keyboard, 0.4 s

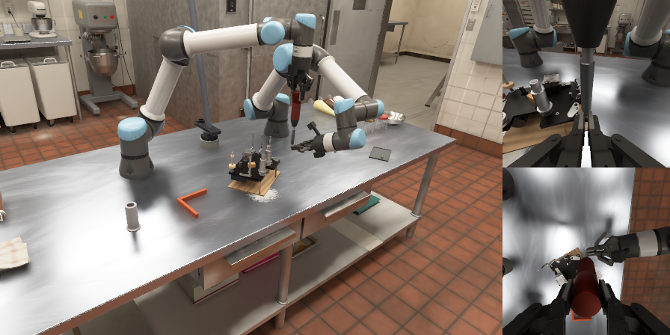R 204 394 1411, -1 100 -1, 62 0 -78, 37. L 221 621 1394, -73 40 55, 60 0 80, 4. Camera 775, 2 46 89, 100 -4 0

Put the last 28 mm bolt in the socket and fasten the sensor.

R> x37 L> f1 z14
